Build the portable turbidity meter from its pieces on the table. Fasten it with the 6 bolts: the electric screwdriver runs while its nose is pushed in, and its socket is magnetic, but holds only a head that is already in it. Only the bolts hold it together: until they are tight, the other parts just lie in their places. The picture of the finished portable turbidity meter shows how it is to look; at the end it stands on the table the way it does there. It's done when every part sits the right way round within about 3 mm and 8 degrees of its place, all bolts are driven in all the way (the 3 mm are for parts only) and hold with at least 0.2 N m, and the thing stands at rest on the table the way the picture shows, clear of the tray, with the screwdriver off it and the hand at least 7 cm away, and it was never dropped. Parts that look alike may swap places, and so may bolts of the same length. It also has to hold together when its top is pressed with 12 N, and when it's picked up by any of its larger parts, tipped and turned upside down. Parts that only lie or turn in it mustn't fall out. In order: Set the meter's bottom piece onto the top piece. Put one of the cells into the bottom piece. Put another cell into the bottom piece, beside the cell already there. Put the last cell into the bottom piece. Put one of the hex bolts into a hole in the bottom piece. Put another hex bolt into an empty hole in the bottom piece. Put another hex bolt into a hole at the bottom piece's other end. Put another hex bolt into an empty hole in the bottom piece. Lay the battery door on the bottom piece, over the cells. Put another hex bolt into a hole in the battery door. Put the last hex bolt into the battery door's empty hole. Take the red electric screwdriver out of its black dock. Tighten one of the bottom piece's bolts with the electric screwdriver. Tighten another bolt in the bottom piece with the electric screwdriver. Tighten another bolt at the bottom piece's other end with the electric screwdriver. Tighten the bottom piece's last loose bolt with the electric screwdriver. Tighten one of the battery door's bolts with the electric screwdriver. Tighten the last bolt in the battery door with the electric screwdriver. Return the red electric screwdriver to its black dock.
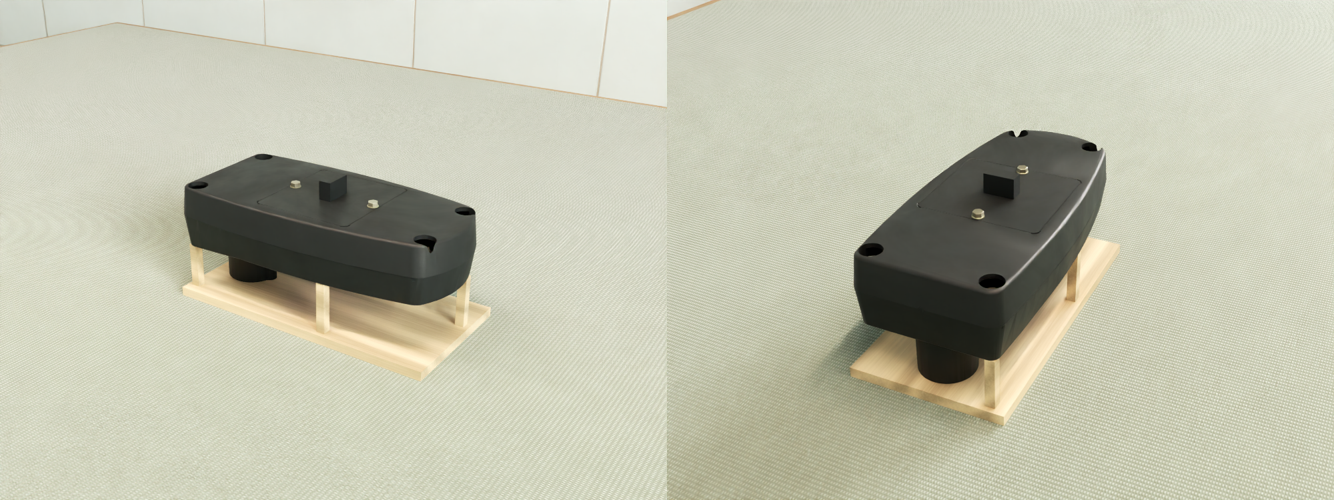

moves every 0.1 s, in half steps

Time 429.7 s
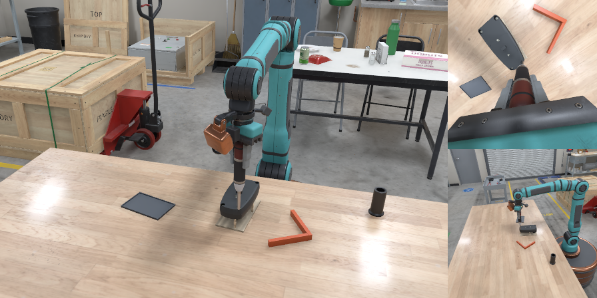C526 R513643512500600500575500434033

R500512500
hold
R501514502
hold
R501514502
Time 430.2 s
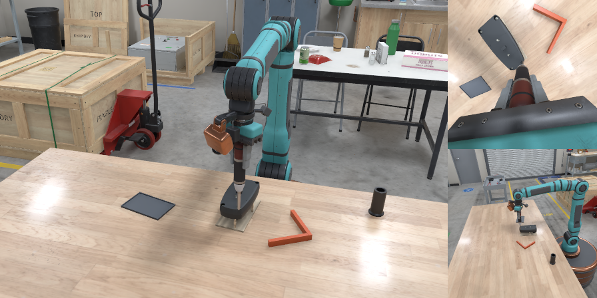C526 R513643512500600500575500434033

hold
R500516500
hold
hold
hold
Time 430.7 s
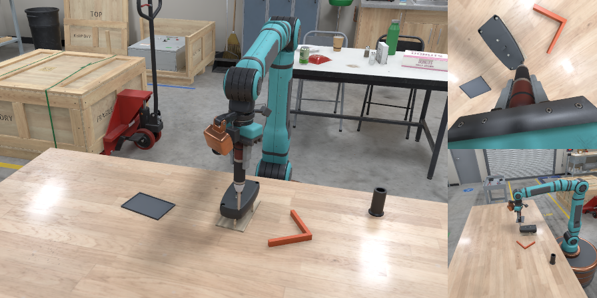C526 R513644512500600500575500434033

hold
hold
hold
hold
hold
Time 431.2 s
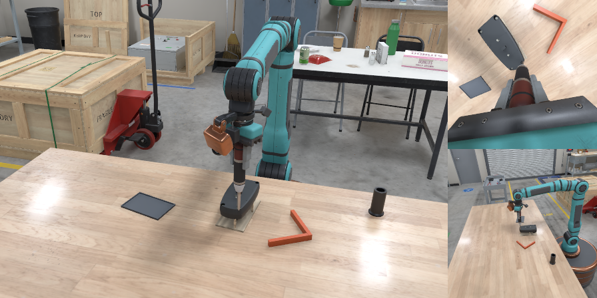C526 R513644512500600500575500434033

hold
R501514502
R503512501
hold
hold
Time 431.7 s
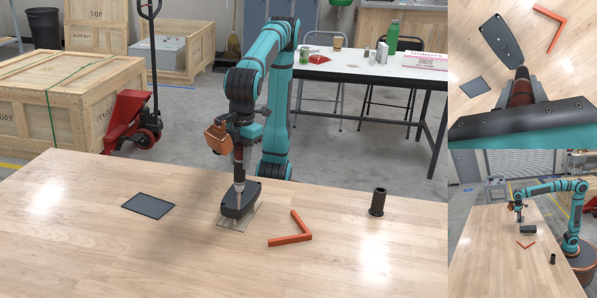C526 R513644512499600500575500434033

hold
hold
hold
hold
R505508496503500503500
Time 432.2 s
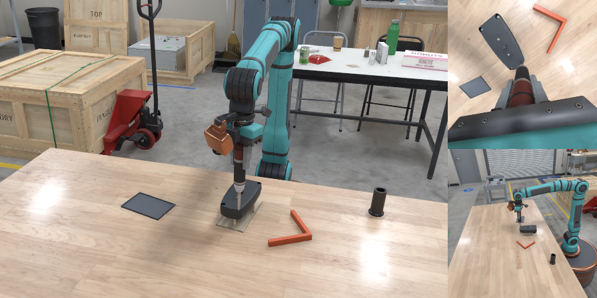C526 R513644512499600500575500434033

R512498487510502509500
R524494480515502518500
R535492478516502524500
R537494486510500526500
R537496497501500525500
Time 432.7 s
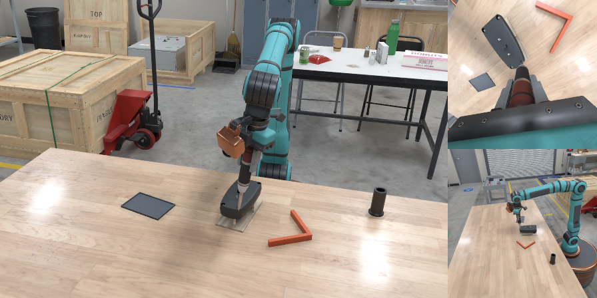C526 R518643509486599509573517434033

R533496513491498521500
R525496531478498515500
R511496545468496506500
R498496552464496496500
R484496553466496485500
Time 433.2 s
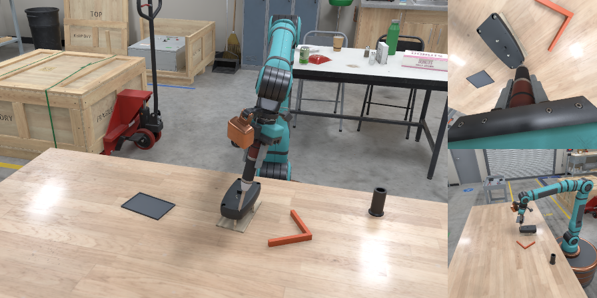C526 R521643515480597491574509433033

R471494547470496477500
R459494539478498470500
R451494529487498466500
R446496514497496463500
R444496500505496462500
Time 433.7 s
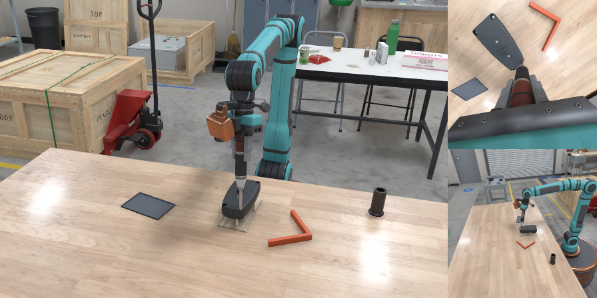C526 R513643520503597478574483435033

R446496487515496466500
R453498471523496470500
R467494465526496479500
R485492467526498494500
R503490475518500508500
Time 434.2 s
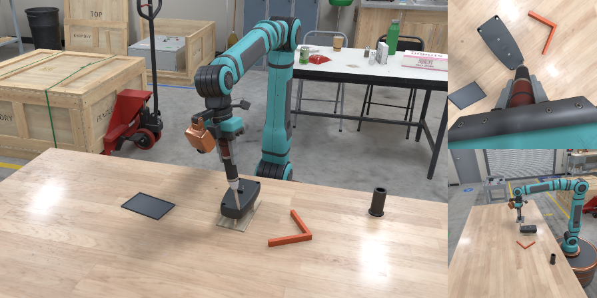C526 R506643515518598493573482434033

R518488485512500515500
R525486493507500519500
R530486495505500519500
R530484495503500520500
R528482496503500520500
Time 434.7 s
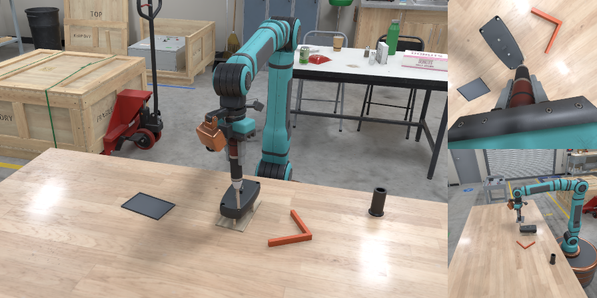C526 R511641513505600498574495433033

R523484498502500516500
R515488499
hold
hold
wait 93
R501490504
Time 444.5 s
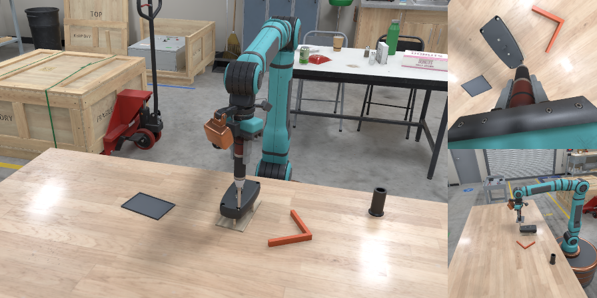C526 R513640512499600499574500433033

R499474509
R497462520
R492458541503500501500
R488466558
R487478561
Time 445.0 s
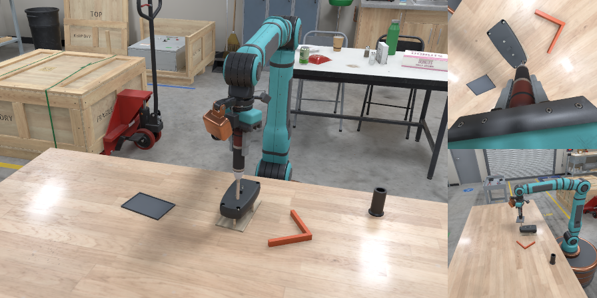C526 R512635517499600499574500433033

R488490554
R492502540
R495508527
hold
hold
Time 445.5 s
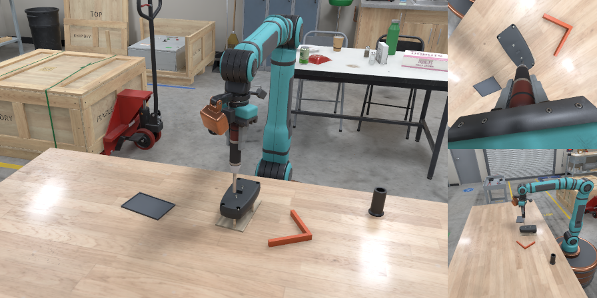C526 R510635524499600500574501433033

hold
hold
R501496502
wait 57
R504498505
R505500507
R508504510
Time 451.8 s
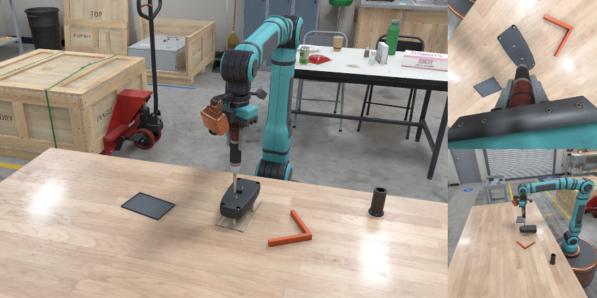C526 R511636525499600500574501433033

R508506510
R507508508
R507508506
R504506505
R503506503
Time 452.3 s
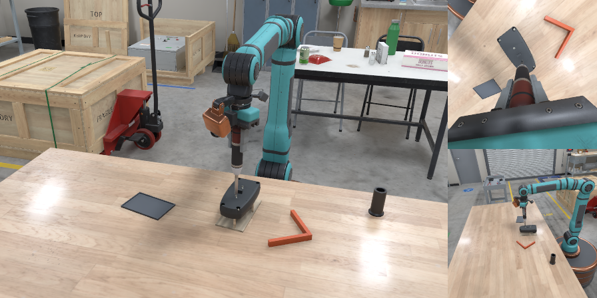C526 R512638526499600500574501433033

R501504504
R501504502
R501502502
R502500499
R503498497
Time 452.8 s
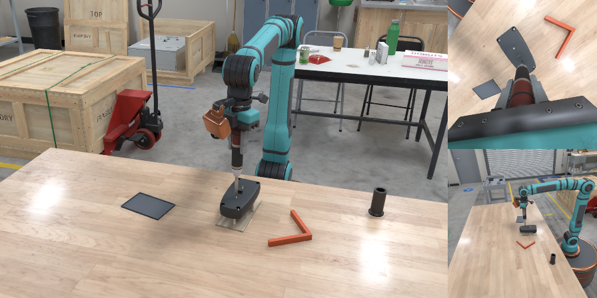C526 R512639526499600500574501433033

R502498495
R502498495
R501496497
hold
R501492502
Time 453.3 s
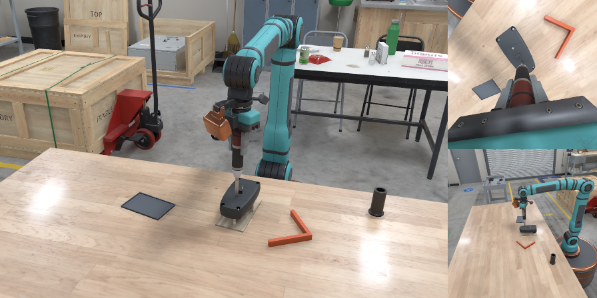C526 R512640525499600501574501433033

R501490504
hold
R500492504
hold
hold
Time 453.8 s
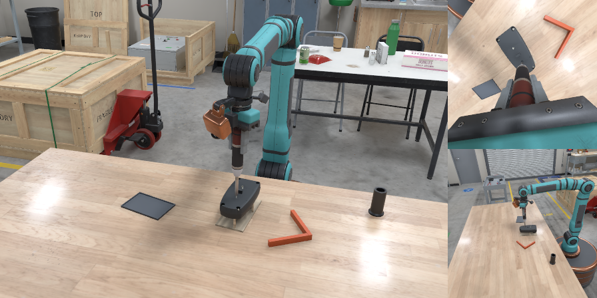C526 R512639526499600500574501433033

hold
hold
hold
hold
hold
hold
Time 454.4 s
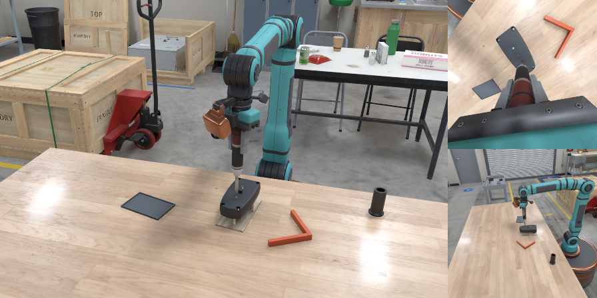C526 R512639526499600500574501433033

hold
hold
hold
hold
hold
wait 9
